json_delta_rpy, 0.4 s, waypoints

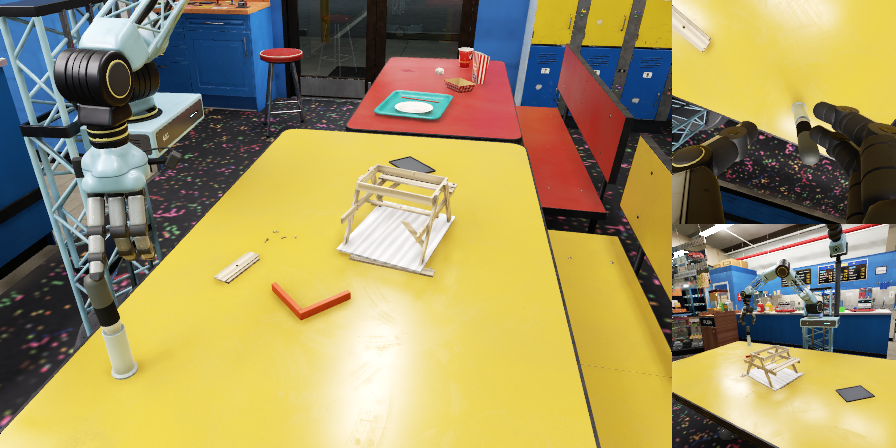R 362 -603 266, 0 2 -100, 28 -96 -2, 61, tips 0 -43 176, 30 42 178, 0 41 178, -30 122 159. Base. Camera 826 -1326 729, -12 86 -49, 99 14 -1

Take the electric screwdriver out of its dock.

{"arm": {"position": {"x": -56.7, "y": -63.7, "z": -7.0}, "rotation": {"roll": -0.7, "pitch": 0.0, "yaw": 4.4}, "grip": 0.41, "thumb": {"thumb_x": 0.0, "thumb_y": -0.3, "thumb_z": 0.1}, "index": {"index_x": 0.0, "index_y": 0.2, "index_z": 0.4}, "middle": {"middle_x": 0.0, "middle_y": 0.4, "middle_z": 0.1}, "ring": {"ring_x": 0.0, "ring_y": 3.7, "ring_z": -2.9}}, "base": {"forward": 0.0, "left": 0.1, "turn_left": 0.0}}
